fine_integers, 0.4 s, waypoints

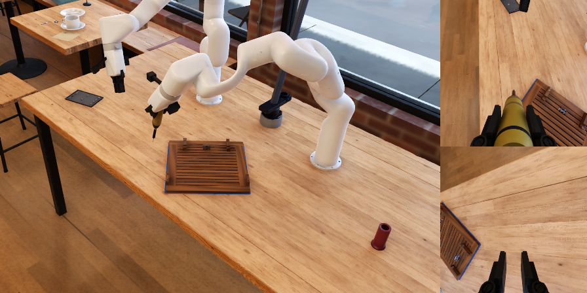R 489 -450 180, 18 39 -90, -14 -90 -42, 20. L 586 -85 280, -13 -56 -82, -99 14 6, 33. Camera 1456 942 1137, -61 -52 -60, -68 73 6
48865,-45037,17988,-27039,2431,-2061,2000,58589,-8498,27954,17283,-19436,4758,3322

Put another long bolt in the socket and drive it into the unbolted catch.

48022,-50062,16892,-25758,10149,-666,1949,59771,-4717,27597,18522,-21039,3445,0
